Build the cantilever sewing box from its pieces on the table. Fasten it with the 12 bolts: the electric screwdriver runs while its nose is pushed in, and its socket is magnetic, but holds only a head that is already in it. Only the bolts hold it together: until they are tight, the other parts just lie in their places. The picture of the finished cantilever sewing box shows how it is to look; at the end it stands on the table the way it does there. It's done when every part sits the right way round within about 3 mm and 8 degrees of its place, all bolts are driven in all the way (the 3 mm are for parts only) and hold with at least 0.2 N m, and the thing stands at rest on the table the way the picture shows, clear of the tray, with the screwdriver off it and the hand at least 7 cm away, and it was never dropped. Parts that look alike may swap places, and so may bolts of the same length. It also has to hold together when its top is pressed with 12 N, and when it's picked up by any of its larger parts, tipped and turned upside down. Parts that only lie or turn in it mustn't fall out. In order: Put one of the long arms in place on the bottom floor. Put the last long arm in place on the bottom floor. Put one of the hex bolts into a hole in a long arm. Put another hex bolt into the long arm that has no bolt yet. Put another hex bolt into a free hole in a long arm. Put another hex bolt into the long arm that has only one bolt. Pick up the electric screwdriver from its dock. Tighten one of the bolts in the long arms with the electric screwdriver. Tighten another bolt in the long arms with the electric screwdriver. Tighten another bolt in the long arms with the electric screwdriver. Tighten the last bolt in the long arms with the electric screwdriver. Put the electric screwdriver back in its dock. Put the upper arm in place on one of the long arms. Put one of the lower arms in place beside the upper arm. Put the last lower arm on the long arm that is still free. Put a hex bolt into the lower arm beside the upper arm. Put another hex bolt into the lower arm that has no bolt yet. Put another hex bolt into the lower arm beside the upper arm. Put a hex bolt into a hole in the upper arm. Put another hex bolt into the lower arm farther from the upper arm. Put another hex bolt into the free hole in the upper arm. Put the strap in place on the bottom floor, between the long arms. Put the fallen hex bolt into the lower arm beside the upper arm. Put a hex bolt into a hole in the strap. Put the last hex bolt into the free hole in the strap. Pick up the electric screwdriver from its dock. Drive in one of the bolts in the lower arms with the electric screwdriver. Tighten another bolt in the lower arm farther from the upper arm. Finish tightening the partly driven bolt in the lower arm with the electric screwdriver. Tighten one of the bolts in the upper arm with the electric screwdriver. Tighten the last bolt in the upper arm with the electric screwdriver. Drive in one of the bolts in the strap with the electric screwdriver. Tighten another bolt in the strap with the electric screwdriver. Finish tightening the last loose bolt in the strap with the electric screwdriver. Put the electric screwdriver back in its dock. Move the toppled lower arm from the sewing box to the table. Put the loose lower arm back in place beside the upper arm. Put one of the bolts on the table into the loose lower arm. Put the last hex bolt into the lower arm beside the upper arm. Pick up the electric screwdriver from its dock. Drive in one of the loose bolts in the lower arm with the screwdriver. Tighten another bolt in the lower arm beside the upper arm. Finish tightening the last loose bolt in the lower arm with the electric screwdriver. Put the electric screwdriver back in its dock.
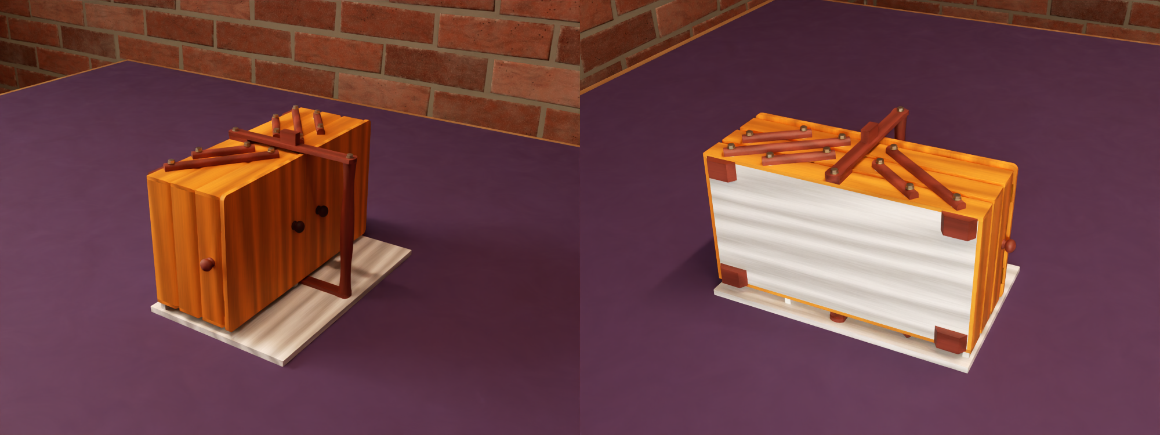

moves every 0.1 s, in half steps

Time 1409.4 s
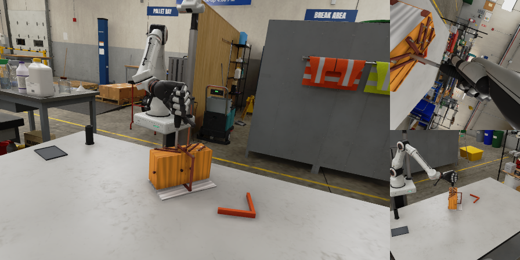C517 R490547445517533407599498517000t592636613i531550589m508551579r483552571l458562570e444466585

R499468504
R499464504
R499480504
hold
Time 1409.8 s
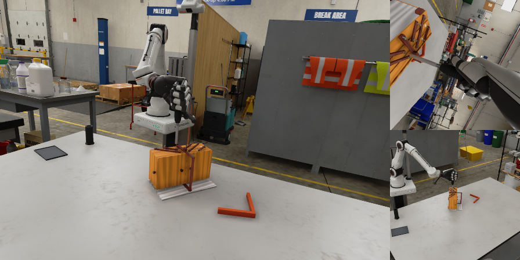C517 R490542446517533407599498517000t592636613i531550589m508551579r483552571l458562570e444465587

hold
hold
hold
hold
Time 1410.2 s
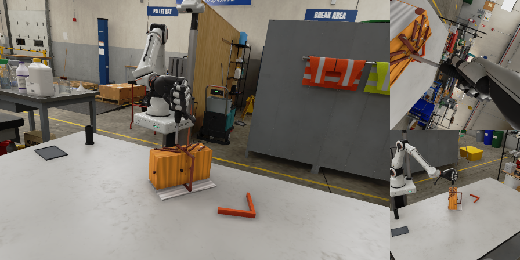C517 R490542446517532407599498517000t592636613i531550589m508551579r483552571l458562570e444465587

hold
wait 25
R499496504
R491490504
R480486505
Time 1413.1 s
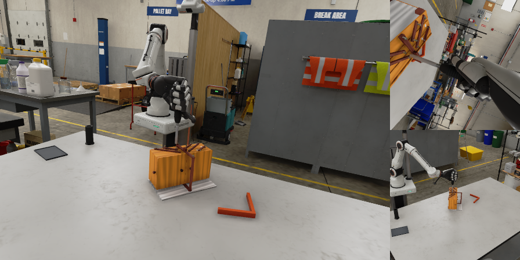C517 R490542446517532407599498517000t592636613i531550589m508551579r483552571l458562570e444465588

R469488507
R463496507
R463504507
R467508506502500501500
